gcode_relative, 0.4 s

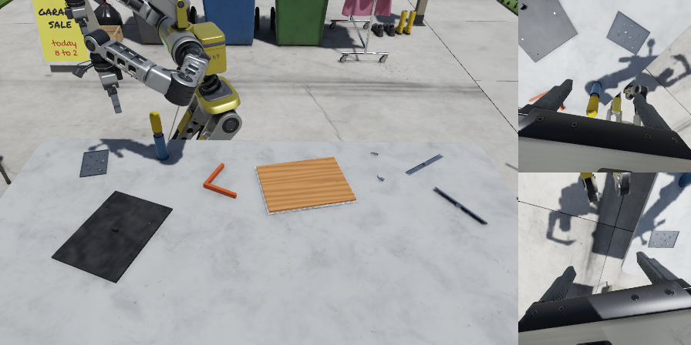R 398 -69 369, 0 0 -100, -4 100 0, 110. L 367 306 281, 0 0 -100, 5 -100 0, 110. Base. Camera 385 1560 978, -30 -68 -66, -91 40 0

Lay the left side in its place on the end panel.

T1 G91 G1 X-1.9 Y-7.3 Z-0.7 A0.0 B0.1 C-1.0 S110.0
T2 G91 G1 X5.6 Y-6.2 Z-0.3 A0.0 B0.1 C-1.0 S110.0
M100 (base) 58.7 1.5 2.9
